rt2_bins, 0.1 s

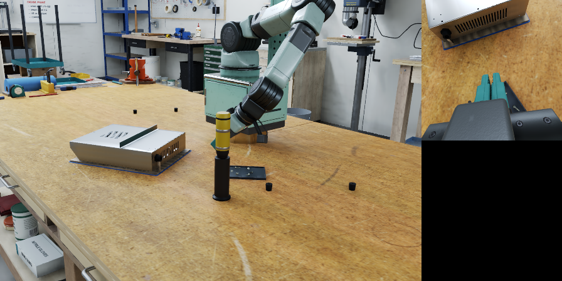R 317 218 845, 24 -61 -75, -93 -37 0, 6. Camera 1094 1133 1217, -61 -74 -29, -78 63 1

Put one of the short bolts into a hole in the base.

0 139 115 132 134 130 128 254
